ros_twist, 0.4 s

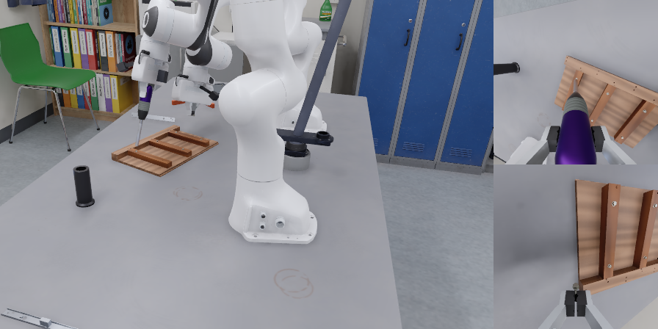R 397 -166 77, 0 36 -93, 35 87 34, 2. L 476 46 199, 10 33 -94, 2 -94 -33, 35. Camera -71 1325 632, 15 -89 -44, -98 -19 5

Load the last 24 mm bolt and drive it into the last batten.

right_twist: {linear: {x: 0.054, y: 0.024, z: 0.045}, angular: {x: 0.84, y: 0.45, z: -0.70}}
right_gripper: {position: 0.003}
left_twist: {linear: {x: 0.000, y: -0.028, z: 0.069}, angular: {x: -0.09, y: 0.02, z: 0.01}}
left_gripper: {position: 0.000}
